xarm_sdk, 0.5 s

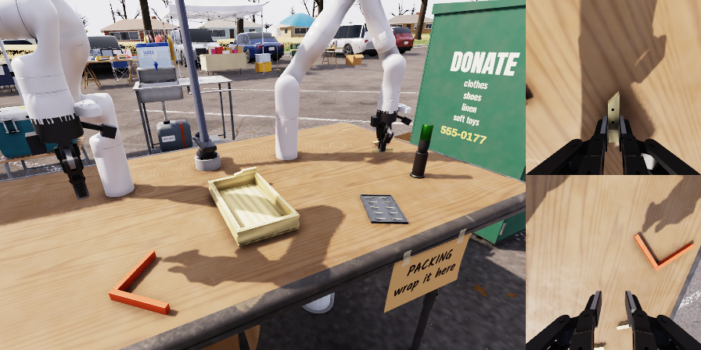R 429 -360 202, 0 0 -100, 98 22 0, 33. L 259 662 52, 0 0 -100, 91 -42 0, 13. Camera 1073 -218 460, -83 35 -43, 41 91 -4
right.set_servo_cartesian([428.8, -360.4, 201.8, -179.8, 0.1, 102.4])
right.set_gripper_position(328)
left.set_servo_cartesian([259.2, 662.5, 51.6, 179.9, -0.2, 65.1])
left.set_gripper_position(130)

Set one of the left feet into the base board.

left.set_servo_cartesian([293.4, 576.5, 85.1, 179.9, -0.2, 45.6])
left.set_gripper_position(0)
